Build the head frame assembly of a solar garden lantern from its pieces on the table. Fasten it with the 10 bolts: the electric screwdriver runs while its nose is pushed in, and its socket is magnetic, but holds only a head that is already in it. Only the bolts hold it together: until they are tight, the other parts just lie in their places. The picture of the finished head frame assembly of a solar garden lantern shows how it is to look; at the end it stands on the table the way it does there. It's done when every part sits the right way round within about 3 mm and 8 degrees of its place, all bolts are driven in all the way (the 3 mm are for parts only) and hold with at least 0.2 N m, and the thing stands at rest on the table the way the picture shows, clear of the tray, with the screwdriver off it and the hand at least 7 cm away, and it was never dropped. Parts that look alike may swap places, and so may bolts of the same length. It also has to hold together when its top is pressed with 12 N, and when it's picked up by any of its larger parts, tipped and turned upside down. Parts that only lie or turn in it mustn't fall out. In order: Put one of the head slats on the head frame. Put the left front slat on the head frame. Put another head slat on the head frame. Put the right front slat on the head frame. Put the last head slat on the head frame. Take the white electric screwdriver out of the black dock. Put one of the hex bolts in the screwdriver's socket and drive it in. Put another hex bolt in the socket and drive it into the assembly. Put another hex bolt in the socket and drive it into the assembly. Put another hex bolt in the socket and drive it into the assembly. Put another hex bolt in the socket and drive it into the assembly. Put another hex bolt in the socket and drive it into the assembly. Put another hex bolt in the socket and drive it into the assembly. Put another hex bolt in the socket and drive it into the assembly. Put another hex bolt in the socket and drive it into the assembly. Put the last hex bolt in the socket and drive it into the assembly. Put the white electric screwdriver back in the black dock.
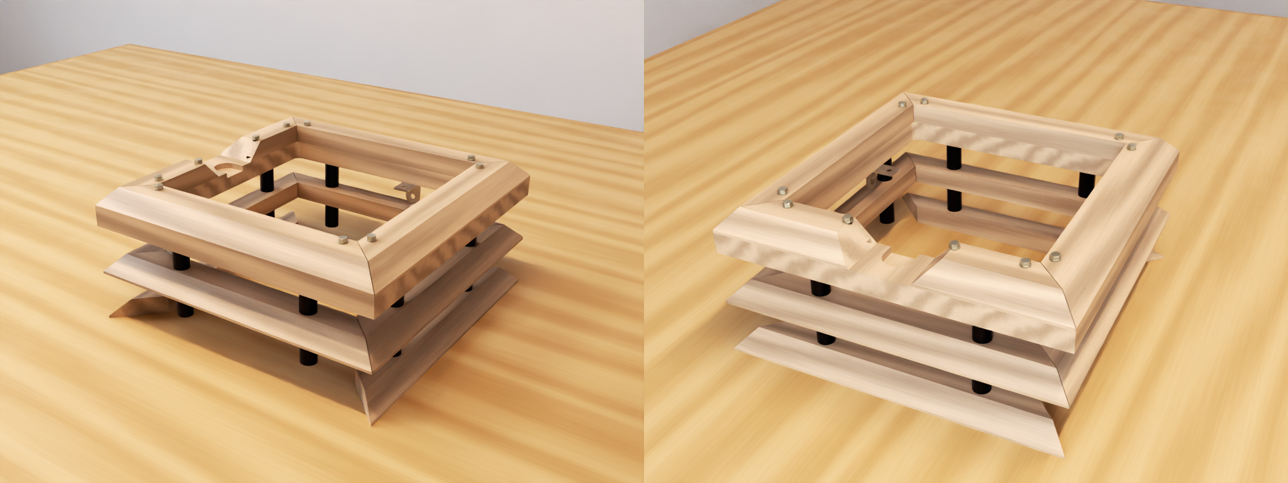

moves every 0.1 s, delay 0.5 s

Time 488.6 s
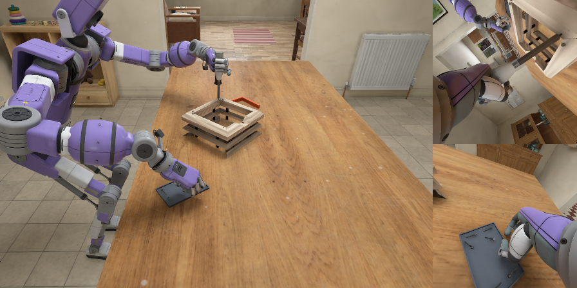C533 R477645419503596526596504471004t517534607i518560607m506544574r490540566e380580401 L518588535595507468532495595000t535435602i520463569m505464568r491468564e424605613

L500505500
Lt499498499
Lt500499499
L501505499t500499500r499489488
hold
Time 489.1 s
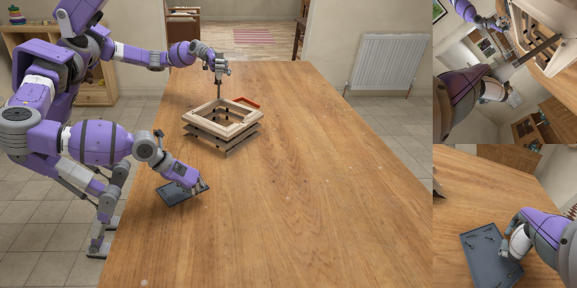C533 R477645419503596526596504471004t517534607i518560607m506544574r490540566e380580401 L518588535595507468532495595000t535435602i520463569m505464568r491468564e424605613

Lt499498499
hold
L500505500t498497498
hold
Lt498496498
